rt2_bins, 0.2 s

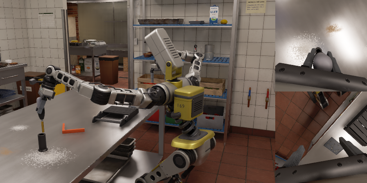R 335 -265 237, 0 0 -100, 34 94 0, 105. L 421 658 219, 15 38 -91, 92 -38 0, 34. Base. Camera -840 1381 653, 62 -74 -24, -77 -64 -1

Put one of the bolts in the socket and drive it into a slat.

0 128 128 128 128 128 128 11 128 110 145 126 130 108 198 128 128 128
